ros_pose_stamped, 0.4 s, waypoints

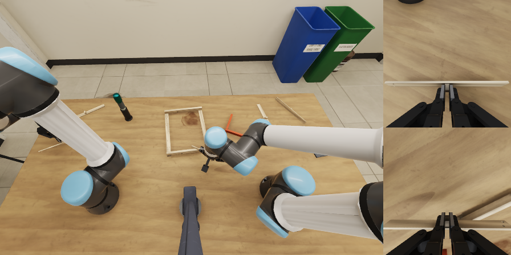R 213 -112 85, 13 -7 -99, 48 88 0, 7. L 360 697 70, -40 -19 -90, -38 92 -2, 7. Camera -91 -2 850, 53 -2 -85, -3 -100 0
right_pose: {position: {x: 0.2134, y: -0.1124, z: 0.0848}, orientation: {x: 0.246, y: 0.966, z: -0.017, w: 0.072}}
right_gripper: {position: 0.0068}
left_pose: {position: {x: 0.3603, y: 0.6975, z: 0.0697}, orientation: {x: 0.189, y: -0.956, z: 0.053, w: 0.220}}
left_gripper: {position: 0.0068}

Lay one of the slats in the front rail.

right_pose: {position: {x: 0.2632, y: -0.1699, z: 0.0840}, orientation: {x: 0.439, y: 0.895, z: -0.038, w: 0.070}}
right_gripper: {position: 0.0001}
left_pose: {position: {x: 0.3435, y: 0.6902, z: 0.0726}, orientation: {x: 0.064, y: -0.996, z: 0.001, w: -0.064}}
left_gripper: {position: 0.0000}
